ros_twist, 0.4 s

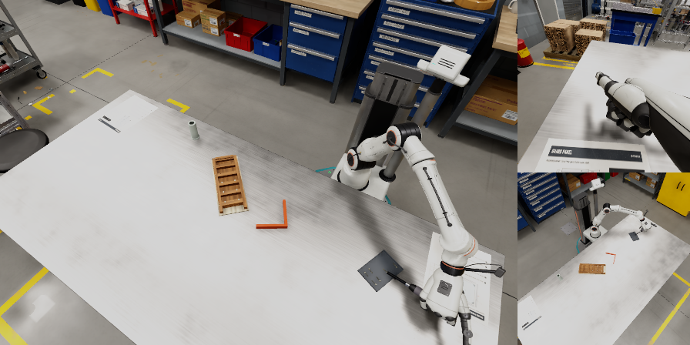R 633 497 770, 3 46 -89, 97 -21 -7, 0, tips 92 136 113, 31 53 87, 8 51 78, -17 52 68, -40 56 88. Base. Camera 1151 50 1847, -54 -32 -78, -51 86 0

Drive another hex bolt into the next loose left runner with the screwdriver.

twist: {linear: {x: -0.009, y: -0.023, z: 0.000}, angular: {x: 0.00, y: 0.00, z: 0.00}}
gripper: {position: 0.000}
thumb: {thumb_x: 0.000, thumb_y: 0.000, thumb_z: 0.000}
index: {index_x: 0.000, index_y: 0.000, index_z: 0.000}
middle: {middle_x: 0.000, middle_y: 0.000, middle_z: 0.000}
ring: {ring_x: 0.000, ring_y: 0.000, ring_z: 0.000}
little: {little_x: 0.000, little_y: 0.000, little_z: 0.000}
cmd_vel: {linear: {x: 0.000, y: 0.000}, angular: {z: 0.000}}
